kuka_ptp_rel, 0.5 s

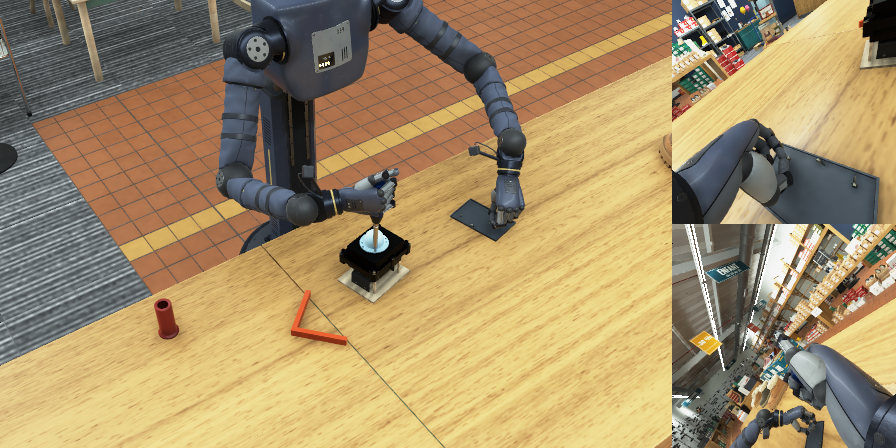R joints 27 29 -5 88 117 -58 20, 580 -170 321, -17 98 11, 98 16 11, 0, tips 67 94 79, 21 39 77, 5 31 68, -11 30 67, -28 41 75. L joints 48 35 -58 75 70 -46 -2, 622 152 20, -8 -20 -98, -85 52 -3, 0, tips 18 -41 105, 19 -54 107, 7 -44 66, -10 -42 59, -22 -40 53. Torso joints 680. Base. Camera 1607 -1094 1415, -60 44 -67, 60 80 -1

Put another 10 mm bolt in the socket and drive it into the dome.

L: SET_thumb({thumb_x -0.1, thumb_y -0.9, thumb_z -0.6})
L: SET_index({index_x 0.0, index_y 0.2, index_z 1.1})
